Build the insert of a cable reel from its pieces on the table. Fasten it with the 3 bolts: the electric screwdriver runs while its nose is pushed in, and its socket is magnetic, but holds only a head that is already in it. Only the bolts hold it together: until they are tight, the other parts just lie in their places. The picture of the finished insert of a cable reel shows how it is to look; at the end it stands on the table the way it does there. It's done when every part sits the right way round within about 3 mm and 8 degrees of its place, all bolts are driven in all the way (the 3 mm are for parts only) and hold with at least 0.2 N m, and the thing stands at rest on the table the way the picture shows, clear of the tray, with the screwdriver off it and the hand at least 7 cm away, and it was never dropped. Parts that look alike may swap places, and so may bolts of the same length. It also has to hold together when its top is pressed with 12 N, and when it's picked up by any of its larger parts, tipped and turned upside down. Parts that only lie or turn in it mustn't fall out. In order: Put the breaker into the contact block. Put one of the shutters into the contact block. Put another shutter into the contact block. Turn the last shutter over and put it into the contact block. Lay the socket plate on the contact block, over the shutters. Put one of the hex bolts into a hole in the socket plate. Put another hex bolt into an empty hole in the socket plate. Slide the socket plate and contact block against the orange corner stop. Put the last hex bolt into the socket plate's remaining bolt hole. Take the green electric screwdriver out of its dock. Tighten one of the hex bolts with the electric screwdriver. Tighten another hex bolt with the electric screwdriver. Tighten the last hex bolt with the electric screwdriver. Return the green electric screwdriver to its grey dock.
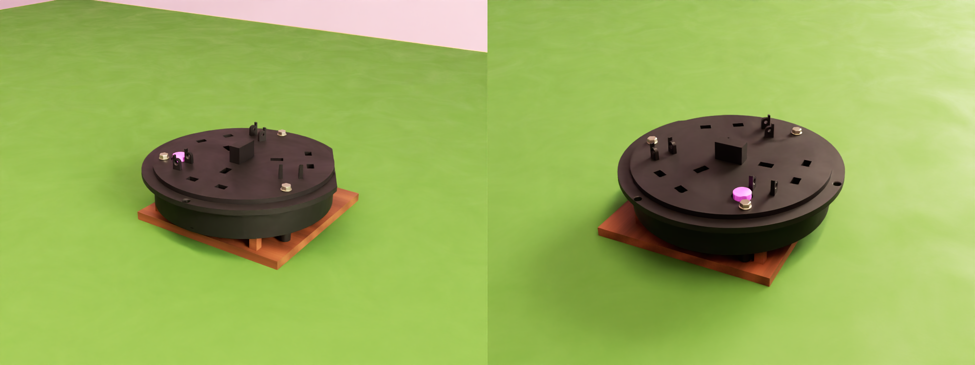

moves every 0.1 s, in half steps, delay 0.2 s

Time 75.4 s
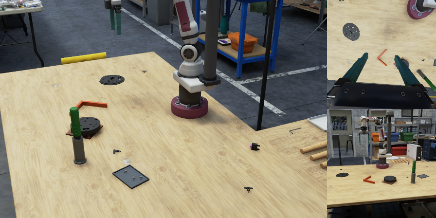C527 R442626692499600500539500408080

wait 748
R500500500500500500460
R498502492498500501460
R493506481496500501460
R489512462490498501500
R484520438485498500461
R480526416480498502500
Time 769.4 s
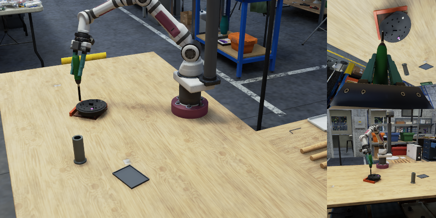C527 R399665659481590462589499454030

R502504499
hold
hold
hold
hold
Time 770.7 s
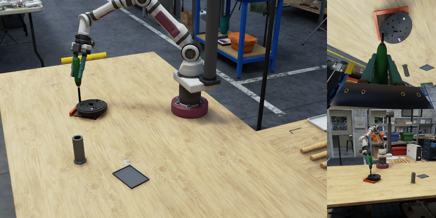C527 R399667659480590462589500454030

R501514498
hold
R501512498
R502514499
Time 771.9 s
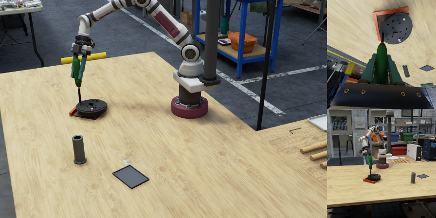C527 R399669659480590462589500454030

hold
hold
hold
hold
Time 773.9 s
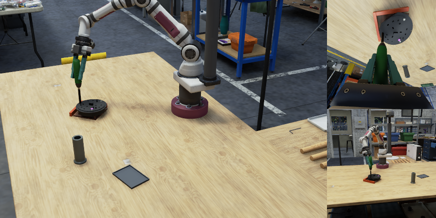C527 R399669659480590462589500454030

hold
hold
hold
hold
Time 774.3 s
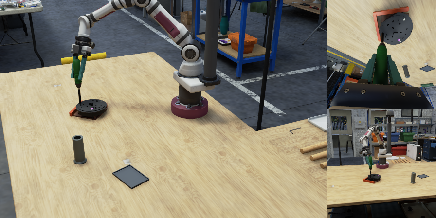C527 R399669659480590462589500454030

hold
R502510499
R501504498500500500500
R505500494505500503500
R509498487510500505500
R513500482515500510500
R516502475520500511500
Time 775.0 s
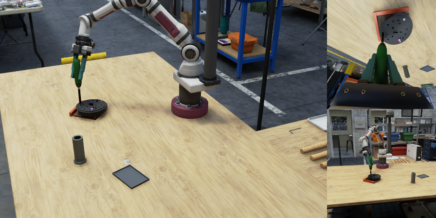C527 R399669659479591463589501454030

R517506472522500512500
R517508472523500514500
R519510472523498514500
R519510472523498514500
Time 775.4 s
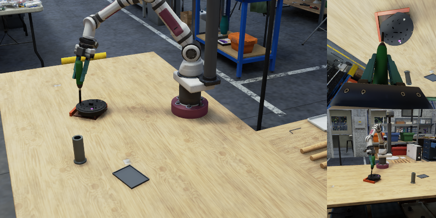C527 R402669654471593477588516455030

R516508477520498513500
R513504482513498509500
R507500490
R503494495
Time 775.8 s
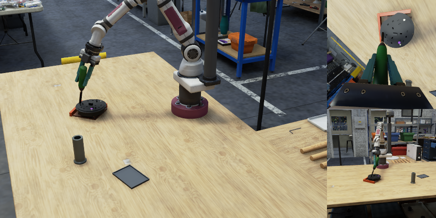C527 R405671649460591493585534460030

R500488500
R500484500
hold
R500494500501500502500
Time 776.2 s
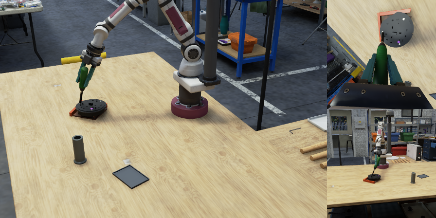C527 R406670647459591495585536461030

hold
hold
hold
hold
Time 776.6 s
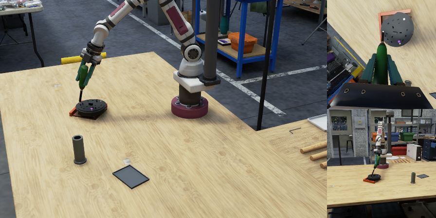C527 R406669647458591495584537461030

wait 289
R500490500
R499480498
R501468487499502498500
R500460473498504499500
R505460451493506498500
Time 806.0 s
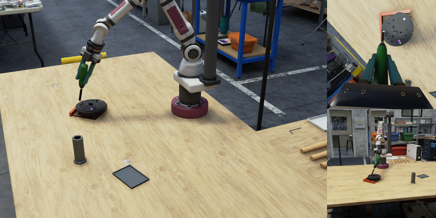C527 R406666647458591495584537461030

R508464427491508496500
R512470403488508495500
R514478390486510494500
R514482383483512492500
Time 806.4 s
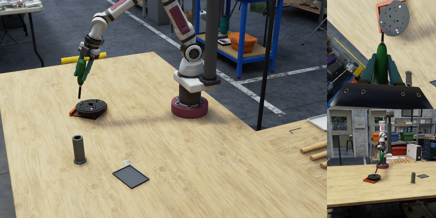C527 R408659635460591493583533455030

R512482382483512492500
R510482383484512494500
R510482385484512494500
R512482384484512494500
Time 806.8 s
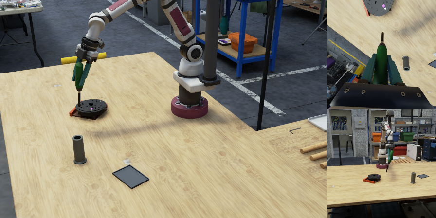C527 R410655612464592487580524445030

R514482382483512492500
R514480382481510493500
R510480385482510495500
R509482387484512494500
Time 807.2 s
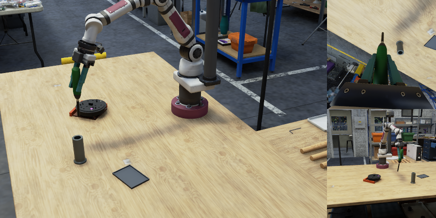C527 R413651588467592481575514436030

R509486393486512494500
R510494412486508496500
R506504436489506499500
R504508463
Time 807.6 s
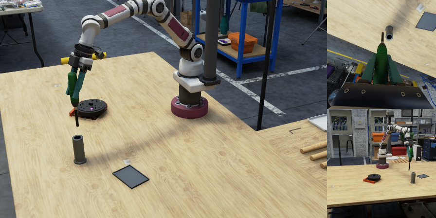C527 R415648566469592475570504429030

R503508482
R500506494498500499500
R499502498
hold
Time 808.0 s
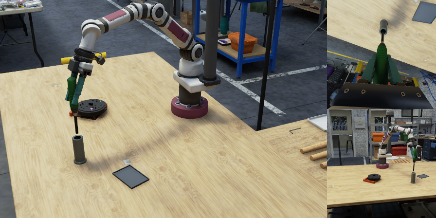C527 R416650559469591472569501427030

hold
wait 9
R500502500
R500508500
R502522499
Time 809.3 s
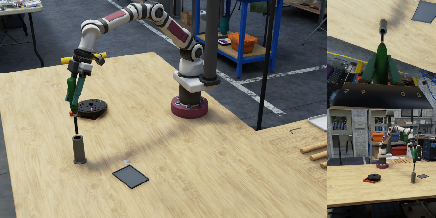C527 R416650559469591471569500427030

R502538501
R502554501
R500564500
R500568500502500499500
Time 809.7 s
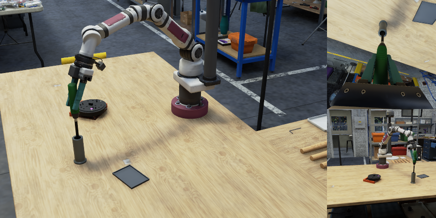C527 R416656559469591471569500427030

R500568500
R500558500
R501548502
R501532502
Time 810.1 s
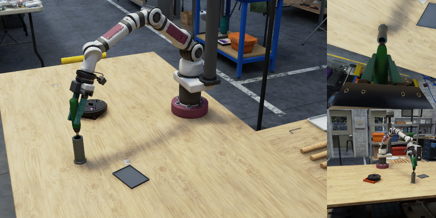C527 R416670558470591472569500427030

R501520502
R500510500
R502506499
R504504499
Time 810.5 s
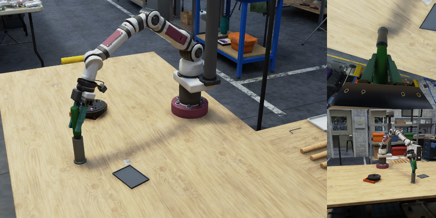C527 R416677558469591472569501427030

hold
hold
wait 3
R504504499499500498520
hold
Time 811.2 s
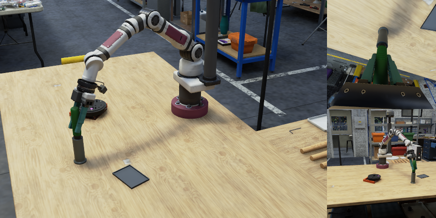C527 R415677558469591472569501427030

hold
R500500500499500498500
R500498500
R504490505
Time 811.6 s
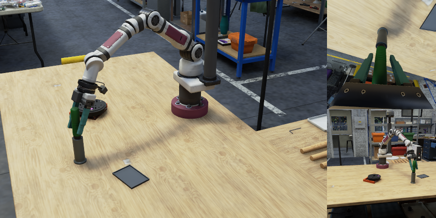C527 R416677558469591472569501427050

R509476510
R517454516
R523436522
R526426526
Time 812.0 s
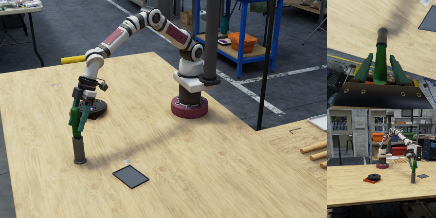C527 R417674560470591472569500427050

R524428526
R520442519
R514462513
R508480506
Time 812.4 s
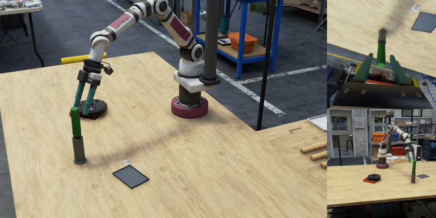C527 R422659565469591471569500427050

hold
hold
hold
hold
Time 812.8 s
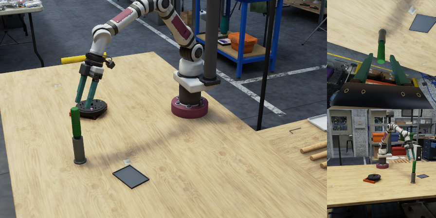C527 R423656566470591472569500427050

hold
hold
hold
hold
